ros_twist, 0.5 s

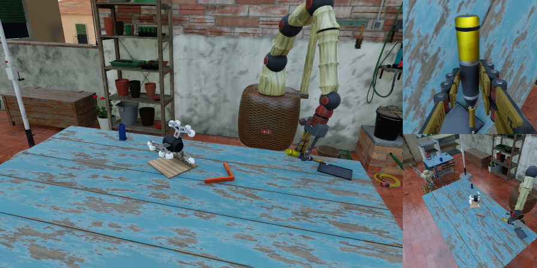R 479 173 89, -2 -23 -97, -86 -49 14, 30. Base. Camera 1643 -17 664, -89 -23 -41, -25 97 2

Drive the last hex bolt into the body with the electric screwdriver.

twist: {linear: {x: -0.031, y: -0.018, z: 0.001}, angular: {x: -0.11, y: 0.20, z: -0.31}}
gripper: {position: 0.000}
cmd_vel: {linear: {x: 0.000, y: 0.000}, angular: {z: 0.000}}
